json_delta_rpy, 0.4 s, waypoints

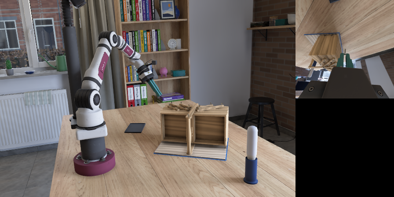R 383 286 210, 43 -35 -83, 67 74 4, 6. Camera -18 -1036 523, 24 94 -23, 96 -26 -6

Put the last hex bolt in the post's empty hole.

{"arm": {"position": {"x": 62.9, "y": -103.1, "z": 18.5}, "rotation": {"roll": -17.6, "pitch": -17.2, "yaw": -6.9}, "grip": 0.00}}
